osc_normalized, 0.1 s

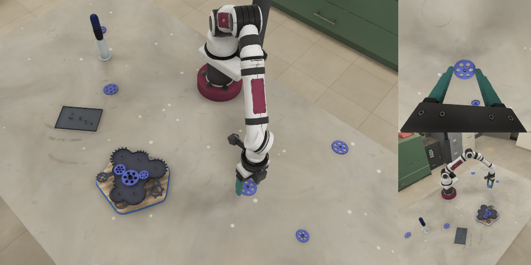R 293 362 74, -1 1 -100, -97 26 1, 55. Camera 731 574 1024, -42 -39 -82, -68 73 0

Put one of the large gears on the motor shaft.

[0.094, -0.105, 0.029, 0.008, -0.005, 0.020, -0.29]
